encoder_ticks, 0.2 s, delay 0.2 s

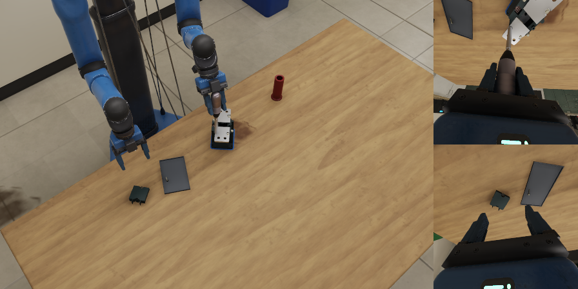R joints 12 -3 117 1 -102 -2, 443 -291 158, 20 -3 -98, 17 99 0, 80. L joints -27 6 118 -6 -97 9, 501 26 239, 45 -12 -88, 27 96 1, 39. Torso joints 742. Base. Camera 1242 -577 1359, -45 37 -81, 64 77 -1
2184,2016,3375,2055,887,2026,80,1740,2118,3389,1981,949,2156,39,742,0,0,2048

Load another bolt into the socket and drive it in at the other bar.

2184,2017,3374,2055,887,2026,80,1741,2116,3380,1982,958,2156,1,742,0,0,2048
